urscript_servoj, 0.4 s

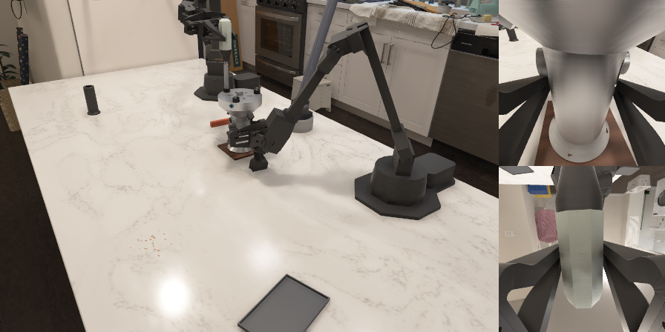R joints 47 3 95 81 53 88, 276 -5 342, -19 96 -20, -98 -19 -2, 34. L joints 45 26 125 120 66 -155, 263 38 82, -15 -98 -14, -99 15 -1, 60. Camera 831 974 565, -47 -73 -49, -84 54 0
servoj([0.8162, 0.0449, 1.6646, 1.4181, 0.9329, 1.5312]) # right
rq_move(123) # right
servoj([0.7860, 0.4504, 2.1885, 2.0873, 1.1546, -2.7127]) # left
rq_move(21) # left

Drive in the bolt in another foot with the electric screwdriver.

servoj([0.8159, 0.0405, 1.6633, 1.4188, 0.9325, 1.5331]) # right
rq_move(139) # right
rq_move(37) # left
